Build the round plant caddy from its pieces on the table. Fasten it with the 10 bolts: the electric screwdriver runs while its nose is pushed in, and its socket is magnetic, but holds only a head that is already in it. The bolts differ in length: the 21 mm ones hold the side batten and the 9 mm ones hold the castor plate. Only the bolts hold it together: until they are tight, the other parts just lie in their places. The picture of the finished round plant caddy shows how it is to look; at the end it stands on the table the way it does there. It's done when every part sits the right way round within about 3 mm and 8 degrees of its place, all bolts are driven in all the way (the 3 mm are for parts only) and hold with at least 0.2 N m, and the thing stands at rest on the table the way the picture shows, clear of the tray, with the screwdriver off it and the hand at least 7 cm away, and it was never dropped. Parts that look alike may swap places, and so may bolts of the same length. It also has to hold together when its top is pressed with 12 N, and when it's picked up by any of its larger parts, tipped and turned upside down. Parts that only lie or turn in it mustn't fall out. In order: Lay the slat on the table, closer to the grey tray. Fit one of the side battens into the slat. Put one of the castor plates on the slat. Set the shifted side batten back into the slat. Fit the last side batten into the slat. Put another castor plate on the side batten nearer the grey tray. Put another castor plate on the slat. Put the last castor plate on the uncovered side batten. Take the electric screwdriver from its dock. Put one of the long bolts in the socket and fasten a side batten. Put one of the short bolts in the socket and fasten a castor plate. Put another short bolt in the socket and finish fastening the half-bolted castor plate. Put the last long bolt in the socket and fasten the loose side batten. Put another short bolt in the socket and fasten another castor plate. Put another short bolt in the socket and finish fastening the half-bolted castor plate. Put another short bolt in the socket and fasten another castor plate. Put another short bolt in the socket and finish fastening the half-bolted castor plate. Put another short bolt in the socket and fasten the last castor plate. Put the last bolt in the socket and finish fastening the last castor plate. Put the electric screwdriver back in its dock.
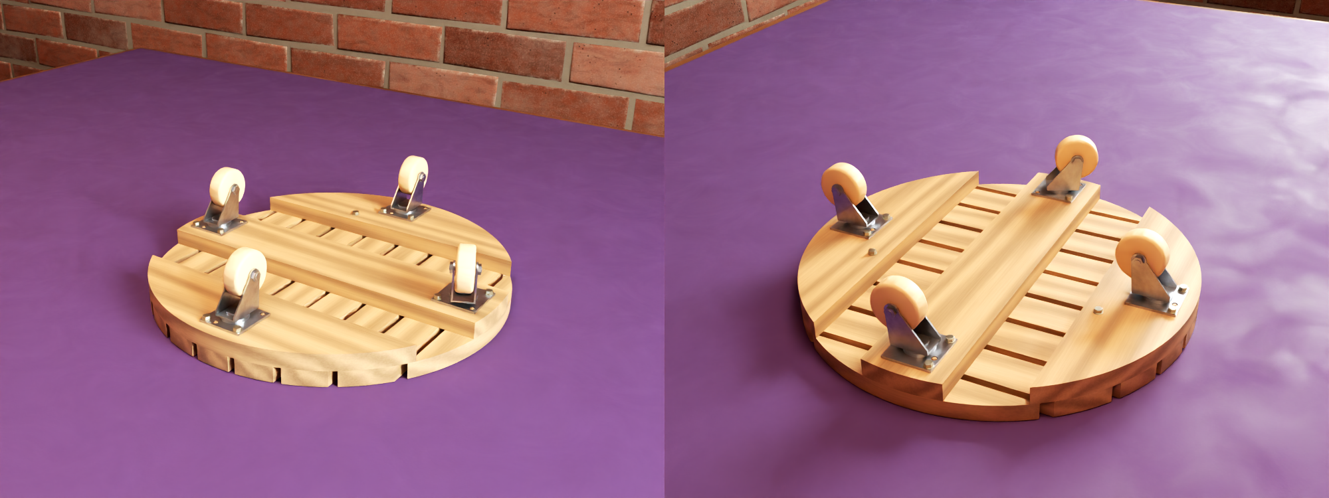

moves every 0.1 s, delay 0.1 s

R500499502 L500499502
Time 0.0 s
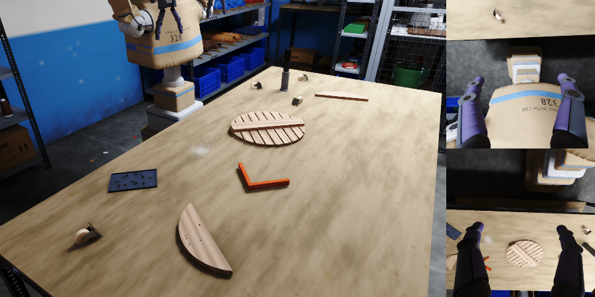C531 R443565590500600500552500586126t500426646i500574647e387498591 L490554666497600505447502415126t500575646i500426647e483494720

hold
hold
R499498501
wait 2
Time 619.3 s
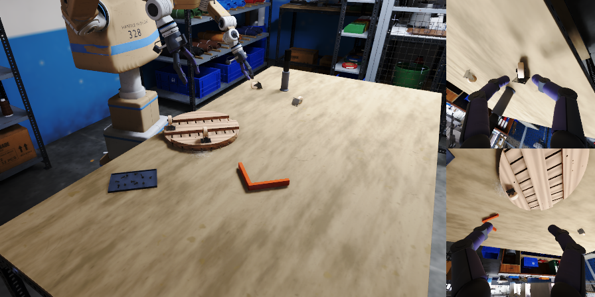C531 R471586520540591487528501596099t500442646i500558647e406507494 L535636668549583473477542588039t500528646i500473646e473544723

L505510497
L504507497
L501504498
L500502499
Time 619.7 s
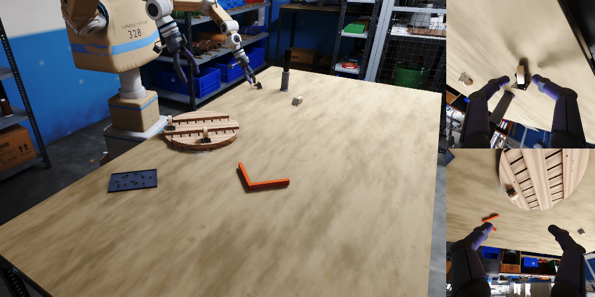C531 R471586520540591487528501596099t500442646i500558647e406507494 L538640667549583474477541588039t500528646i500473646e475547719

hold
hold
hold
L499499500
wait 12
Lt500495500i500505500
hold
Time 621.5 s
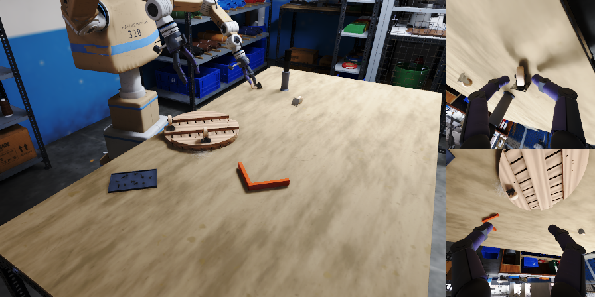C531 R471586520540591487528501596099t500442646i500558647e406507494 L539641667549583474477541588039t500528646i500473646e475548718

Lt500495500
Lt500495500i500505500
Lt500496500i500504500
Lt500496500i500504500
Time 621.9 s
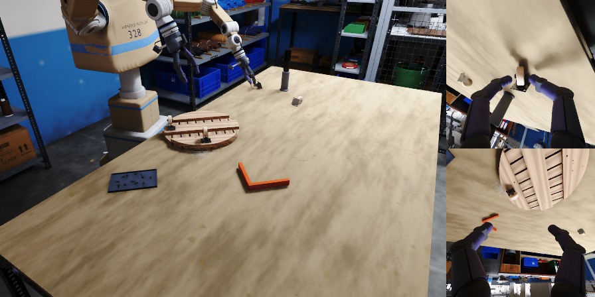C531 R471586520540591487528501596099t500442646i500558647e406507494 L539641667549583474477541588027t500522646i500478646e475548718

Lt500496500i500504500
Lt500496500i500504500
Lt500496500i500504500
Lt500496500i500504500
Lt500496500i500504500
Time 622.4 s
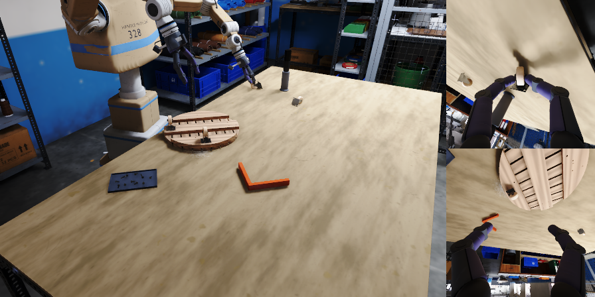C531 R471586520540591487528501596099t500442646i500558647e406507494 L539641667549583474477541588015t500515646i500484646e475548718

Lt500495500i500505500
Lt500496498i500506497
Lt500489494i500519491
Lt500481490i500529484
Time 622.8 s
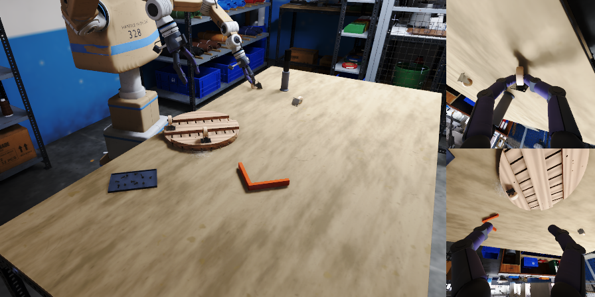C531 R471586520540591487528501596099t500442646i500558647e406507494 L538641667549583474477541588010t500512646i500486647e475548718

Lt500479489i500530483
Li500530483
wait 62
R500500501i500499500 L499497500
R502502504500498499500 L499494500
